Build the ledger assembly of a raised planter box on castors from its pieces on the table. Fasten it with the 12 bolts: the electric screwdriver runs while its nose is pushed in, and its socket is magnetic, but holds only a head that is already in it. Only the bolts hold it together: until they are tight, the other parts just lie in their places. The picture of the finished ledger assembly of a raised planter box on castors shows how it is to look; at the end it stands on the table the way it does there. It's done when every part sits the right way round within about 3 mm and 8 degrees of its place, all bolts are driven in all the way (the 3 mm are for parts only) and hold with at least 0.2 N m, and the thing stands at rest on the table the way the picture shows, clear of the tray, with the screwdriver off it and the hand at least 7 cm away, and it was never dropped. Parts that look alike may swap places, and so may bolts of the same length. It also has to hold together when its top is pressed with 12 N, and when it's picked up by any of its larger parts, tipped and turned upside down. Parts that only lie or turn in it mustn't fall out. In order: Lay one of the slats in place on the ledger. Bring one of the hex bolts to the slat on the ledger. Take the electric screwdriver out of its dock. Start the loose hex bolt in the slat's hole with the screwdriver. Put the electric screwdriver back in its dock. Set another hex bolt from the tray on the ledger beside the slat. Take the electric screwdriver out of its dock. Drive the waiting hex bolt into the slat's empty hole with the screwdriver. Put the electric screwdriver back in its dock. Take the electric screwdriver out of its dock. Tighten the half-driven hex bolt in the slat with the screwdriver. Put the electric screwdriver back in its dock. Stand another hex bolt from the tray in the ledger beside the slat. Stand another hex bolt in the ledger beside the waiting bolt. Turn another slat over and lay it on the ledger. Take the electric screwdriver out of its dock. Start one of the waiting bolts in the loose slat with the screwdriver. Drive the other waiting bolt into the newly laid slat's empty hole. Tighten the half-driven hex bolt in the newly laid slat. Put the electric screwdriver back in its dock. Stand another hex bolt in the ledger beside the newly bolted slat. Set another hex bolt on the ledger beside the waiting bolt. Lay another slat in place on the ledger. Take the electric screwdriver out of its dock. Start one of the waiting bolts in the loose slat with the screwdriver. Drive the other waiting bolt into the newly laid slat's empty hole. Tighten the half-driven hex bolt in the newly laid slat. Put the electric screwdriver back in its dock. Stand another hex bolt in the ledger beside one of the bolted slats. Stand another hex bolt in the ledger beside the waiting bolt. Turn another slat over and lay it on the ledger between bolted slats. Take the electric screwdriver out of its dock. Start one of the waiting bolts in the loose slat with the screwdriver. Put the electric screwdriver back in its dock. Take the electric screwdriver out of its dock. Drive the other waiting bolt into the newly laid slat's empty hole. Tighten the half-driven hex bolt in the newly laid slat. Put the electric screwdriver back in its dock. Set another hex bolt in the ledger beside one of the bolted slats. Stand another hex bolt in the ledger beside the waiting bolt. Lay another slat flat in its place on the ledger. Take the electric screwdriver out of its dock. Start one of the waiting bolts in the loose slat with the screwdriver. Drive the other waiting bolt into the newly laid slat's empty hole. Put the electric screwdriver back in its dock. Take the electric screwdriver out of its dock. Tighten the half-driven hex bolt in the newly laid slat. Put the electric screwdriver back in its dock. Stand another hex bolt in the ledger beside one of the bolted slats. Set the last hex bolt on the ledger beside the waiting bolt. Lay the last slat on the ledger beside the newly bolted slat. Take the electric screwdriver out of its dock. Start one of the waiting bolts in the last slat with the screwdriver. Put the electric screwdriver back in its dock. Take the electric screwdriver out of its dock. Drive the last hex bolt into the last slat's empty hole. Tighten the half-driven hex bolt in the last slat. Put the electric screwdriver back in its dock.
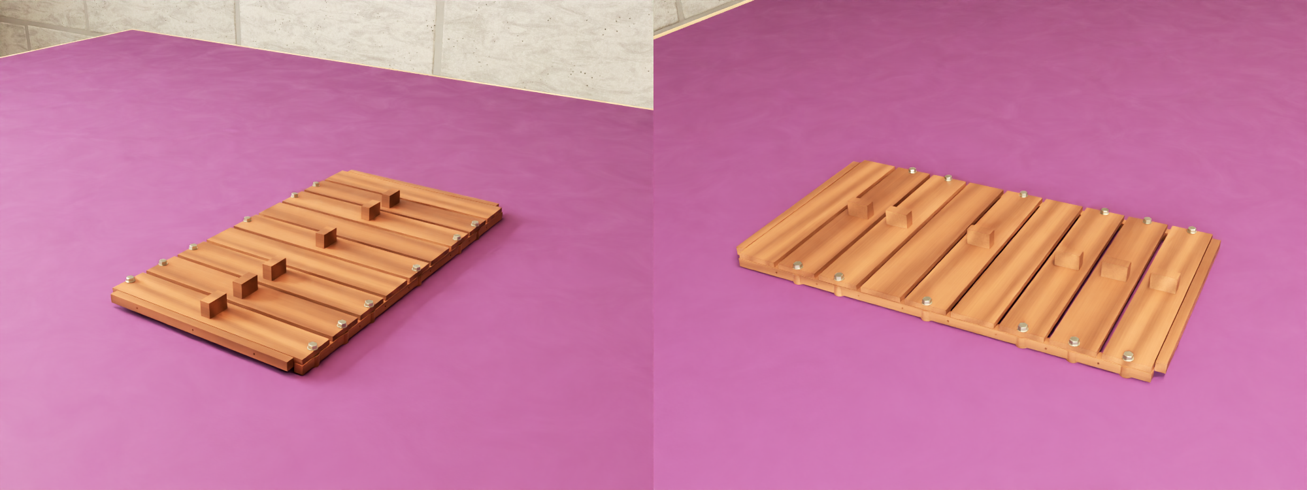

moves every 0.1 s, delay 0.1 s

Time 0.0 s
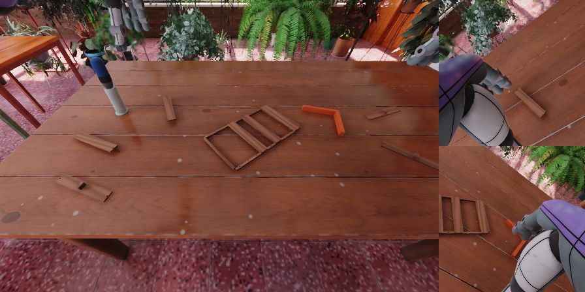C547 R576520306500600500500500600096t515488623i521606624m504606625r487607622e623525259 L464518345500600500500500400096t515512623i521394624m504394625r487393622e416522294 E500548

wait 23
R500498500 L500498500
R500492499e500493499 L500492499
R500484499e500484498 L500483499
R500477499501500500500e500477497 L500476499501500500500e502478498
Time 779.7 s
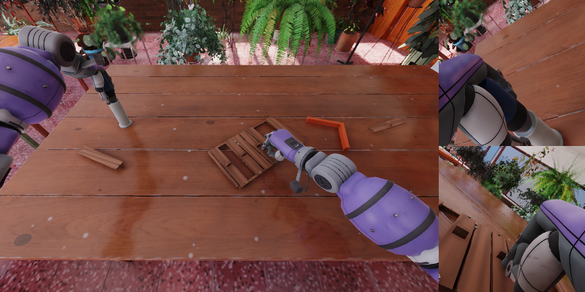C550 R541608347473584547458446573000t521544581i518547624m506544575r490540566e606577245 L408580383500600503526503403052t515487624i521420625m504420625r488419621e408550285 E500550

L500500500500499501500t500494500i500503500m500502500r500505500
Lt501485498i500508499m500504499r500506500
Lt502476495i500514498m500507499r500506500
Lt503470491i499518496m500510498
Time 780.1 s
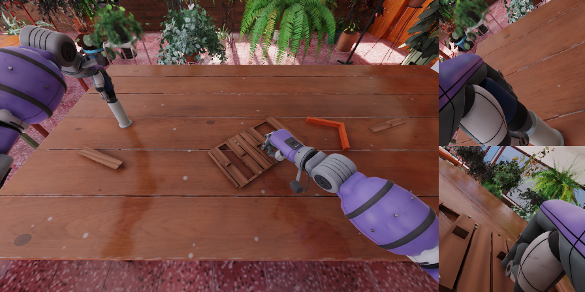C550 R541608347473584547458446573000t521544581i518547624m506544575r490540566e606577245 L408580383499600503526504404037t516477623i521426625m504424625r488424621e408550285 E500550

L500500501t502474492i499515497m500509498r500504500
Lt502473491i499517496m500508498r500505500
Lt502473491i500518496
Lt503471490i500519495m501507499r500504500
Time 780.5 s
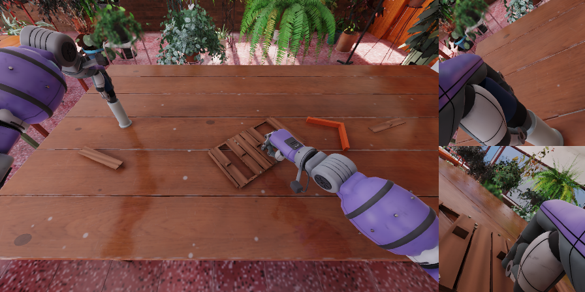C550 R541608347473584547458446573000t521544581i518547624m506544575r490540566e606577245 L408580383499600503526503404029t515474623i521429625m503430624r488430621e408550285 E500550

hold
hold
hold
hold
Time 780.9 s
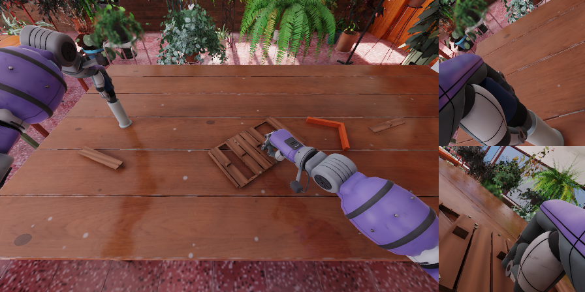C550 R541608347473584547458446573000t521544581i518547624m506544575r490540566e606577245 L408580383499600503527503404029t516474624i522429625m504431625r488433621e408550285 E500550

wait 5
Li498518495
hold
L500498501
L500492501
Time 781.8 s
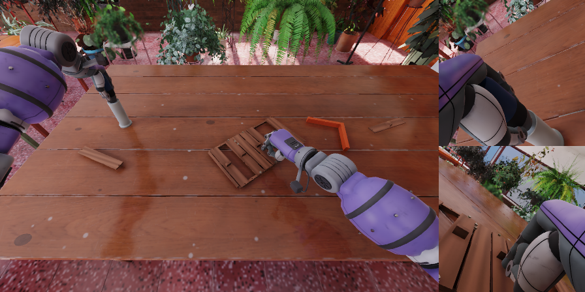C550 R541608347473584547458446573000t521544581i518547624m506544575r490540566e606577245 L408580383499600503527503404029t516474624i521429625m504431625r488433621e408550285 E500550

L500487500500501499500
L501485500
L501488499m500508497
L501493500
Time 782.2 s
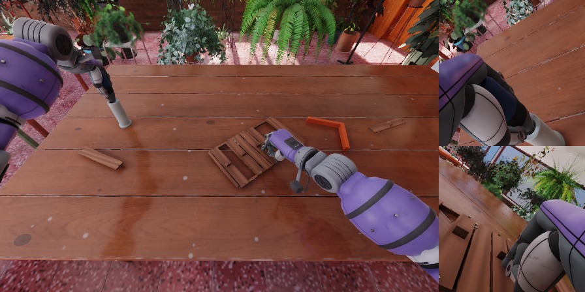C550 R541608346473584547458446573000t521544581i518547624m506544575r490540566e606577245 L408577383500600503526503403029t515473624i521428625m504430625r488433621e408548285 E500550

hold
hold
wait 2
L499501499
L499506499
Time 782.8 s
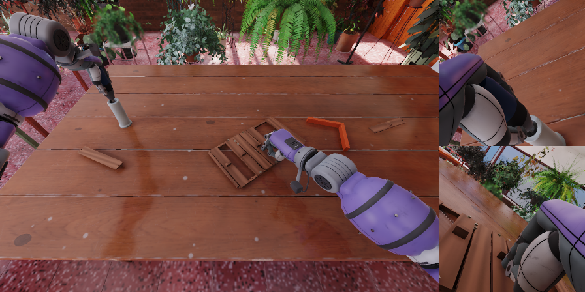C550 R541608346473584547458446573000t521544581i518547624m506544575r490540566e606577245 L408575383500600503526503403029t515473624i521428625m503430625r488433621e408548286 E500550

L499510499
L499512500
L499510500t502485496i500510498m500504499
Lt501500500i500501500m500501500
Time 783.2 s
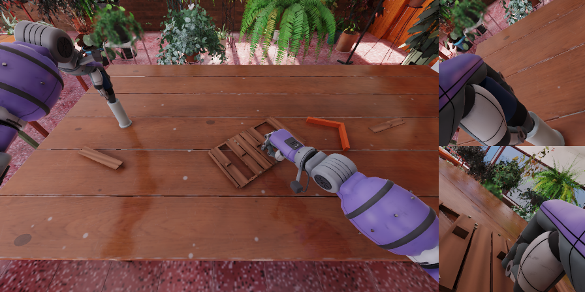C550 R541608346473584547458446573000t521544581i518547624m506544575r490540566e606577245 L408578382500600503526503403029t515473624i521428625m503430625r488433621e408549285 E500550

Lt500501500i500499500m500499500r500499500
Lt499501500i500498500m500498500r500498500
Lt499501500i500498500m500497500r500497500
Lt499502500i500497500m500497500r500496500
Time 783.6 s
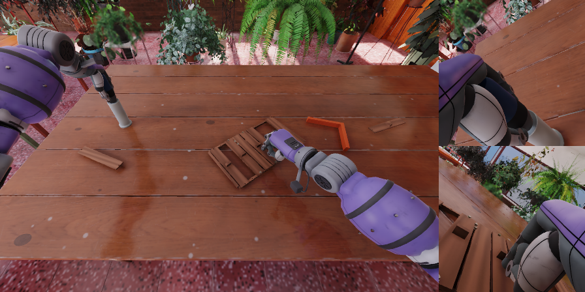C550 R541608347473584547458446573000t521544581i518547624m506544575r490540566e606577245 L408580383500600503526503403033t516476624i521427626m503429625r488433621e408550285 E500550

hold
Li499500500
Lt500507500i500497500m500496500r500493500
Lt500511500i500493500m500492500r500489500
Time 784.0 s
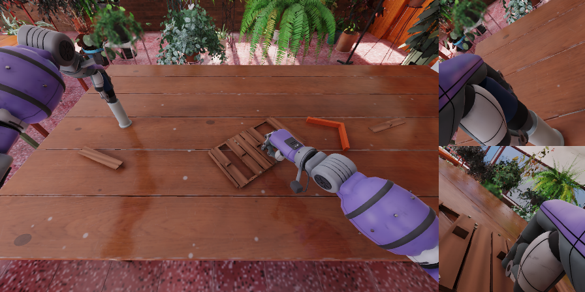C550 R541608347473584547458446573000t521544581i518547624m506544575r490540566e606577245 L408580383500600503526503403038t515478624i521424626m503426625r488428621e408550285 E500550

Li500494500
Lm501495500
hold
hold
L500495500
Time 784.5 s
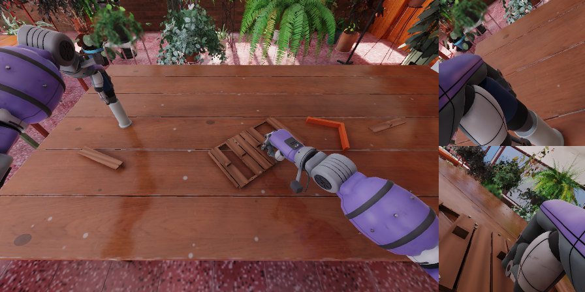C550 R541608347473584547458446573000t521544581i518547624m506544575r490540566e606577245 L408580383500600503526503403055t515488624i521418626m504418625r488418621e408550285 E500550

L500486500
L500475500t500501500i500499500r500499500
L500466499
L501461498m500499500r500499500
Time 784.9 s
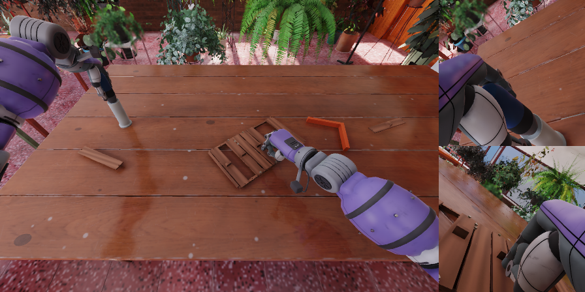C550 R541608347473584547458446573000t521544581i518547624m506544575r490540566e606577245 L408575382500600503526503403056t515489624i521418626m504418625r488418621e408548286 E500550

L501460497
L501466497
L501474498
L501484499
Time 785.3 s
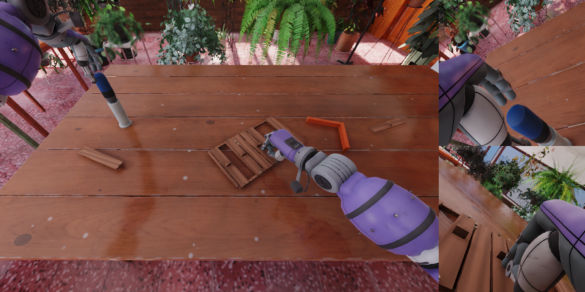C550 R541608347473584547458446573000t521544581i518547624m506544575r490540566e606577245 L408559381500600503526503403057t515489624i521417626m504417625r488417621e408541288 E500550

L500493500
hold
hold
hold
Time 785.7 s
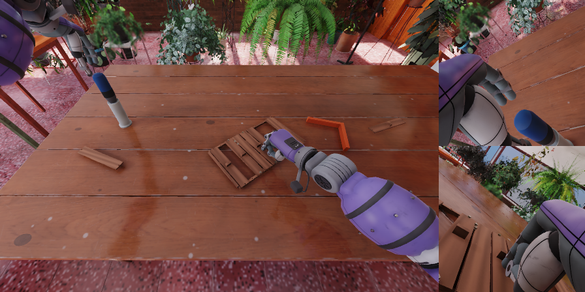C550 R541608347473584547458446573000t521544581i518547624m506544575r490540566e606577245 L408554381500600503526503403057t515489624i521417626m504417625r488417621e408539289 E500550

hold
L500501501
L499509503498500499500
L498518506497500498500t500499500i500501500m500501500r500501500
L498526506496500498500
L498529504497500498500t500498500i500502500m500502500r500502500
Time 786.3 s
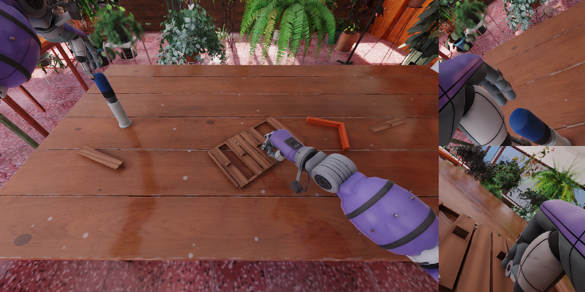C550 R541608347473584547458446573000t521544581i518547624m506544575r490540566e606577245 L408560383502600500526500403057t515489624i521418626m504417625r488417621e410539290 E500550

L499529502t500495500m500501500
L499529500t500491500i500504500m500502500
L500525499t501487499i500507499m500504499e497510495
L500523499t500502500i501500500m500501500
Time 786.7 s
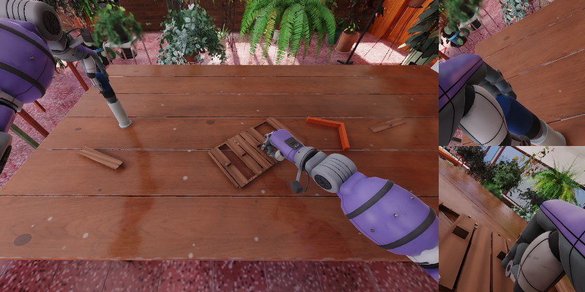C550 R541608347473584547458446573000t521544581i518547624m506544575r490540566e606577245 L407572383503600498526497403048t515482624i521421626m504419625r488419621e411543289 E500550

L500514499i500497500
hold
Li500499500
hold
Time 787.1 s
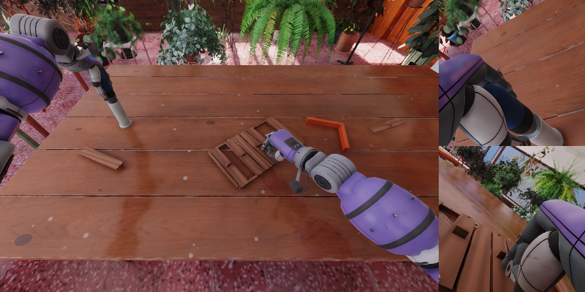C550 R541609347473584547458446573000t521544581i518547624m506544575r490540566e606577245 L407577383503600498526497403051t515486624i521420625m504420625r488419621e410546288 E500550

hold
L501501501
L501504501499500500500
L501506501
L500505501
L500505500
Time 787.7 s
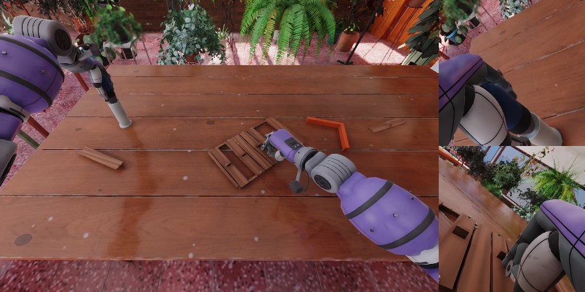C550 R541609347473584547458446573000t521544581i518547624m506544575r490540566e606577245 L408579383503600497526496403051t515486624i521420625m504420625r488419621e411546288 E500550

L500505500
L500505500
L500506500
L501506500
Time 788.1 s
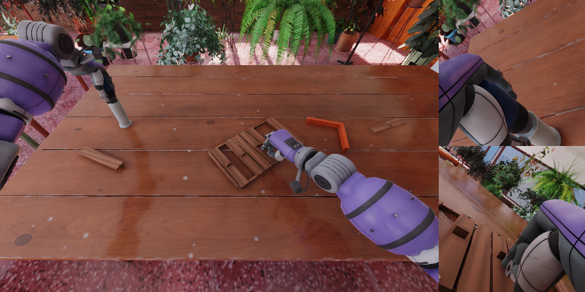C550 R541609347473584547458446573000t521544581i518547624m506544575r490540566e606577245 L408581383503600497526497403051t515486624i521420625m504420625r488419621e411547288 E500550

L501505500
L500500500
hold
hold
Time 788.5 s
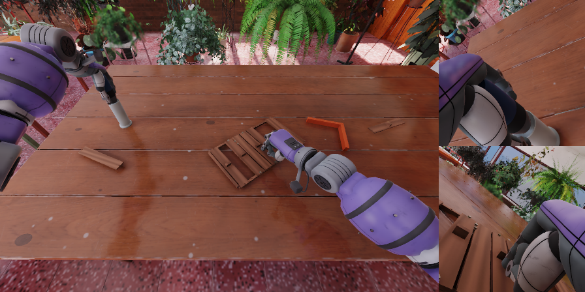C550 R541609347473584547458446573000t521544581i518547624m506544575r490540566e606577245 L408581384503600497526497403051t515486624i521420625m504420625r488419621e411548288 E500550

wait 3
Lt500498500i500502500m500502500r500502500
L500500499t500497500m500501500r500505500
L499500499t501488499i500506499m500503499r500506500
L499501499t501479497i500511499m500506499r500505500
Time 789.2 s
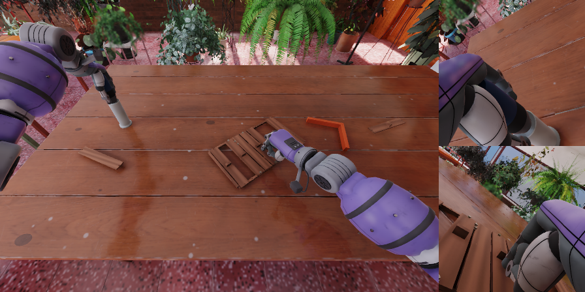C550 R541609347473584547458446573000t521544581i518547624m506544575r490540566e606577245 L408581383503600497526497403049t515485624i521421625m504421625r488421621e411548288 E500550

Lt502470492i499517497m500510498r500504500
Lt502473492i499515497m500509499r500504500
Lt502474492i500513497m500508499r500505500
Lt501482495i500510498m500503500r500505500
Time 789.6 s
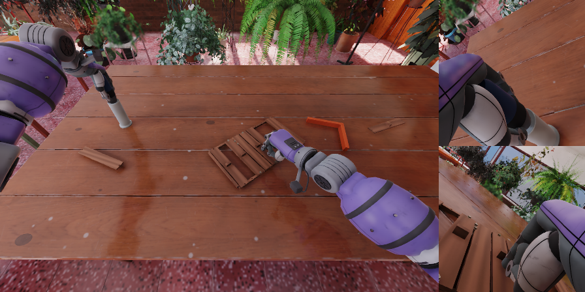C550 R541609347473584547458446573000t521544581i518547624m506544575r490540566e606577245 L408581383503600497526496403029t516474623i521430624m504430623r488427621e411548288 E500550

Lt501481495
Lt502477493i499512498
Lt502475491i499513496m500503499
Lt502472490i499515496m500504499
Lt503469489i500518495m500507499r500501500
Lr500503500
hold
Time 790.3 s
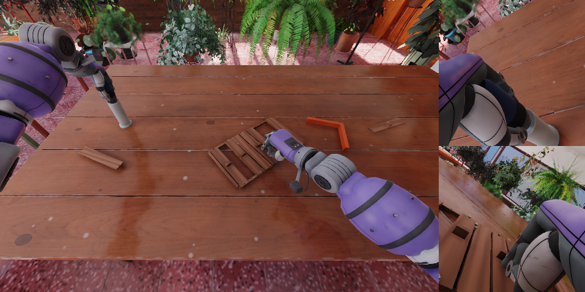C550 R541609347473584547458446573000t521544581i518547624m506544575r490540566e606577245 L408581383503600497526496403028t516474624i521431625m504432624r488432621e411548288 E500550

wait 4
Lt503469488
hold
Lm500506498
L499497501501500500500
L499492501i498517495
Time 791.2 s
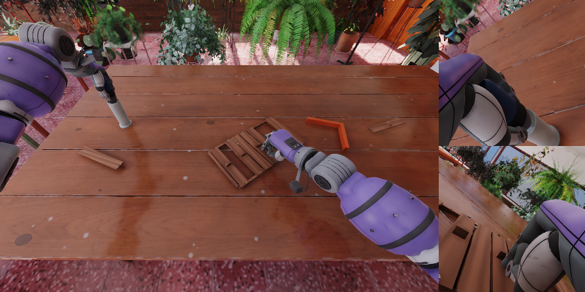C550 R541609347473584547458446573000t521544581i518547624m506544575r490540566e606577245 L408581383503600497526496403027t516474624i522431625m504432625r488435621e411548288 E500550

L499487502
L499484502
L500487501
hold
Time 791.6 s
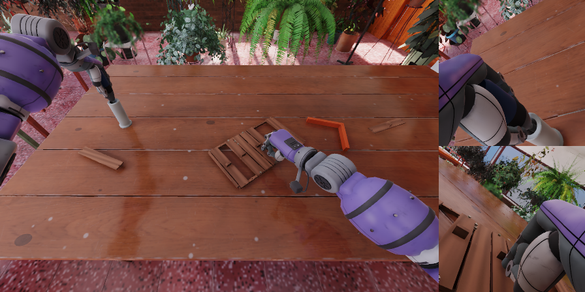C550 R541609347473584547458446573000t521544581i518547624m506544575r490540566e606577245 L407577383503600498526497403027t516474624i521430625m503432625r488435621e411546288 E500550

Li500518495
Lt503470489
hold
hold
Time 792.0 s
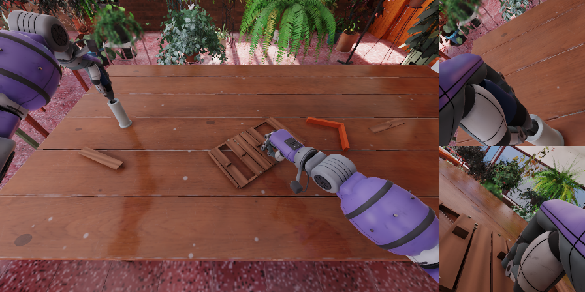C550 R541609347473584547458446573000t521544581i518547624m506544575r490540566e606577245 L407576383503600498526497403027t516474624i522430625m504432625r488435621e411546289 E500550

L500491500
L500479500
L501469500m501507497
L501464500
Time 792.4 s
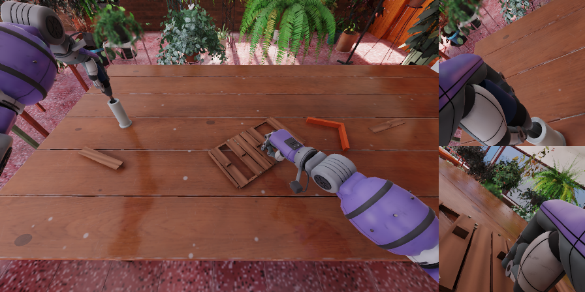C550 R541609347473584547458446573000t521544581i518547624m506544575r490540566e606577245 L407573383503600498526497403027t515474624i522430625m504432625r488435621e411544289 E500550

L500464500
L499463500
L499467500
L499472500
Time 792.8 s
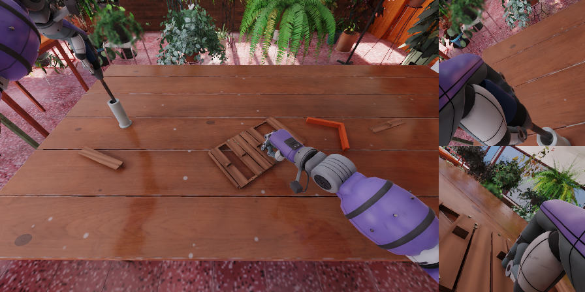C550 R541609347473584547458446573000t521544581i518547624m506544575r490540566e606577245 L407556383503600498526497403027t515474624i522430625m504432624r488435621e412536292 E500550

L499483500
hold
hold
hold
hold
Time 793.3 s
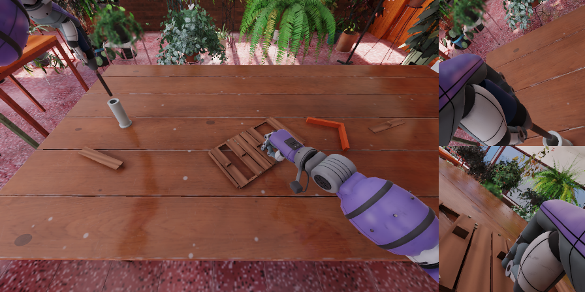C550 R541609347473584547458446573000t521544581i518547624m506544575r490540566e606577245 L407550384503600498526497403027t515473624i522430625m504432624r488435621e413532293 E500550

hold
L501499499
L506497498500502500500
L513495496500504500500
L526500494500508501500
L538506491501513501500
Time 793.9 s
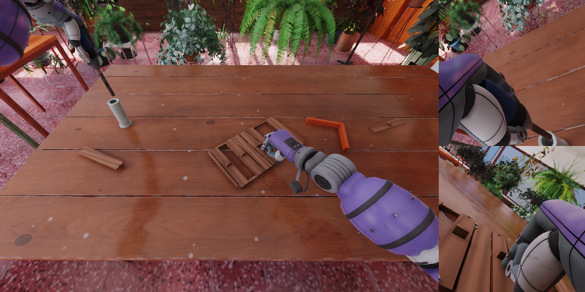C550 R541609347473584547458446573000t521544581i518547624m506544575r490540566e606577245 L411549382503600498522497402027t515473624i522430625m504432624r488435621e413532293 E500550

L547510490500516500500t504470489e499517496
L549510490500517500500
L549510490500517500500
L549510488500517500500
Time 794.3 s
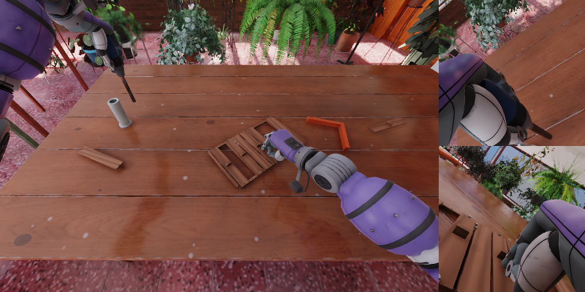C550 R541608346473584547458446573000t521544581i518547624m506544575r490540566e606577245 L431553378501600498499498400027t516473624i522430625m504432624r488435621e413539292 E500550

L547510487500516500500
L548510487500516500500
L548510488500516500500
L547510489500516500500
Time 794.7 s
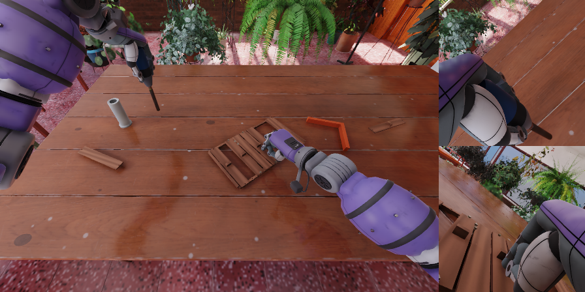C550 R541608347473584547458446573000t521544581i518547624m506544575r490540566e606577245 L451558373500600498475498403027t516473624i522430625m504432624r488435621e416545292 E500550

L548510489500517500500
L547510490500517501500
L547509490500517501500e517504506
L549509490500516500500
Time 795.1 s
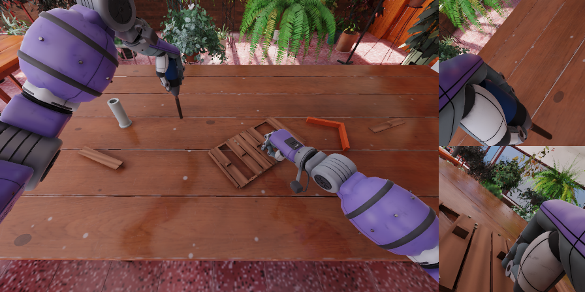C550 R541608347473584547458446573000t521544581i518547624m506544575r490540566e606577245 L471563369498600499452498413027t516473624i522430625m504432624r488435621e423549294 E500550

L548508490501516500500
L549509489500517500500
L549509489500517500500
L549510490500516500500m501508497
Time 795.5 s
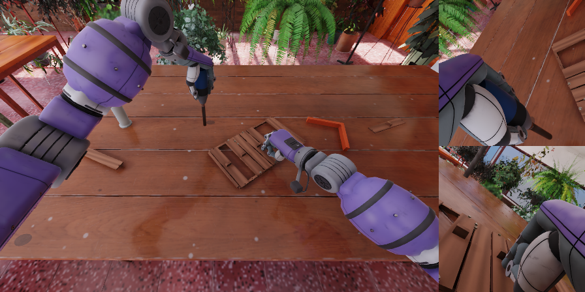C550 R541608347473584547458446573000t521544581i518547624m506544575r490540566e606577245 L492567364497600499432498427027t516473624i522430625m504432624r488435621e432551297 E500550

L547511490501516500500
L545511490501515500500
L536508492500512500500
L526505494500509500500
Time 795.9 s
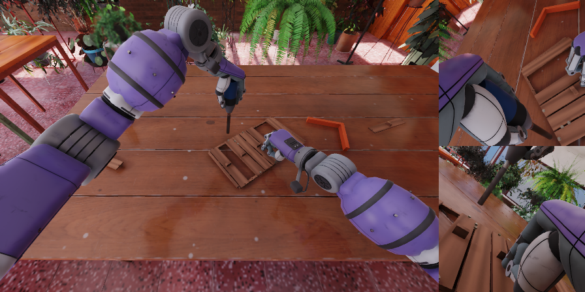C550 R541608347473584547458446573000t521544581i518547624m506544575r490540566e606577245 L512572360497600501417498444027t516473624i522430625m505432624r488435621e444553300 E500550

L514502496501506500500
L505500498
hold
hold
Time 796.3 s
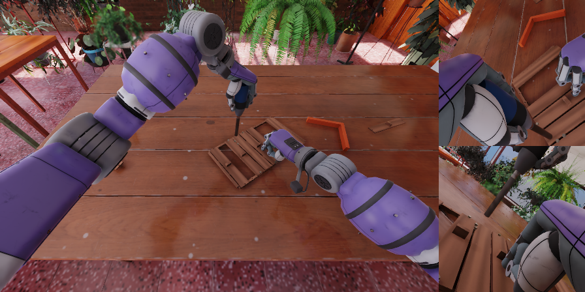C550 R541608347473584547458446573000t521544581i518547624m506544575r490540566e606577245 L517574359496600502413498450027t516473624i522430625m505432624r488435621e449552300 E500550

hold
Li498518494
hold
L500501499
L499503498i499518495
L499504497
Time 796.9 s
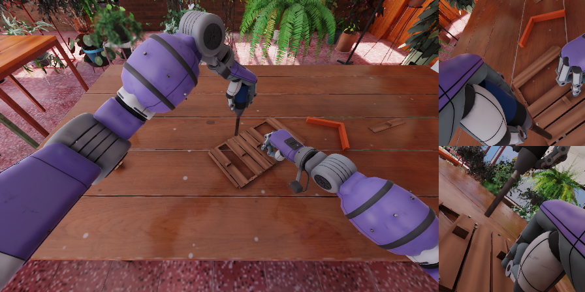C550 R541608347473584547458446573000t521544581i518547624m506544575r490540566e606577245 L517574359497600502413498450027t516473624i521430625m505432624r488435621e449553300 E500550

L499503497
L499503498
L499504498
L499504498
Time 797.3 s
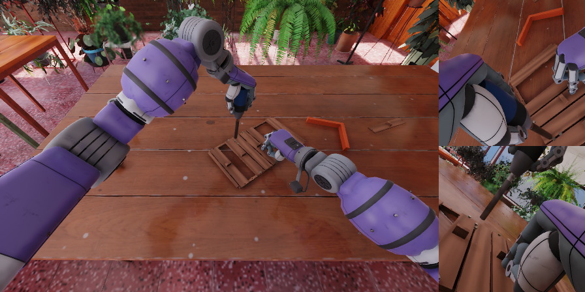C550 R541608347473584547458446573000t521544581i518547624m506544575r490540566e606577245 L517576358497600502413498450027t516473624i521430625m505432624r488435621e448554299 E500550

L499504498
L499503498
L499504499t504471489m500508496
L500504500
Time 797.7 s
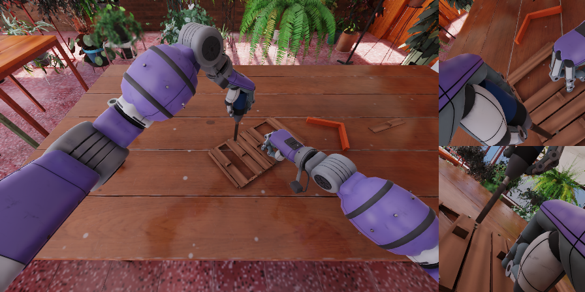C550 R541608347473584547458446573000t521544581i518547624m506544575r490540566e606577245 L517578357497600502413498450027t516473624i521430625m505432624r488435621e447556299 E500550

L500504500
L500499500
hold
Lt503471489
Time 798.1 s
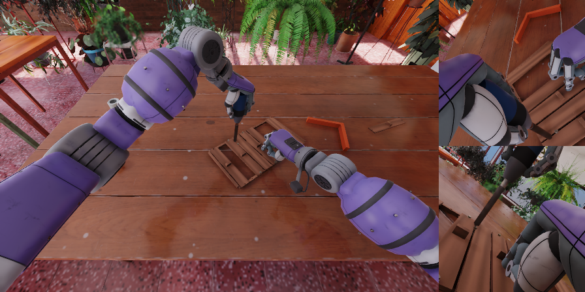C550 R541608347473584547458446573000t521544581i518547624m506544575r490540566e606577245 L516579357496600502413498450027t517473624i521430625m504432624r488435621e447556299 E500550

hold
hold
hold
hold
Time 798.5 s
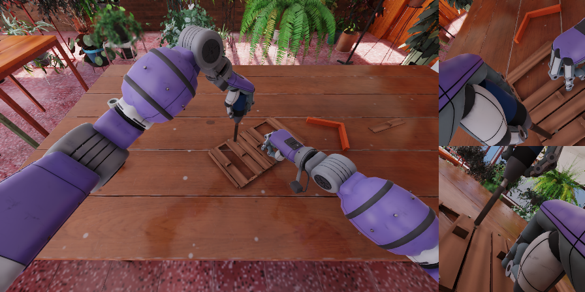C550 R541608347473584547458446573000t521544581i518547624m506544575r490540566e606577245 L516579357497600502413498450027t517473624i521430625m504432624r488435621e447556298 E500550

hold
L500500499
L500502499t502471489
L500504500
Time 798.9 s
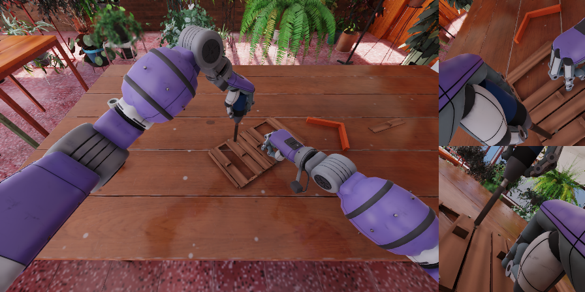C550 R541608347473584547458446573000t521544581i518547624m506544575r490540566e606577245 L517579357497600502413498450027t517473624i521430625m504432624r488435621e447557298 E500550

L500506500
hold
L500503501
hold
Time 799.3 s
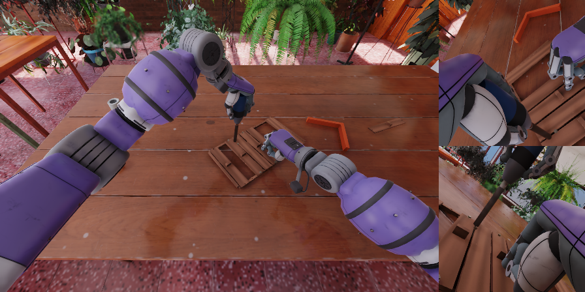C550 R541608347473584547458446573000t521544581i518547624m506544575r490540566e606577245 L517580357497600502413498450027t516473624i521430625m504432624r488435621e447557298 E500550

L499503499
L500503499
L500502500
L500499500
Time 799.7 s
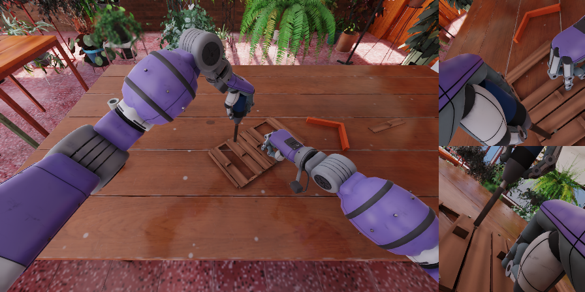C550 R541608347473584547458446573000t521544581i518547624m506544575r490540566e606577245 L517580357497600502413498450027t516473624i521430625m504432624r488435621e447557298 E500550

L499497500
L499495500
L500493500
L501490501
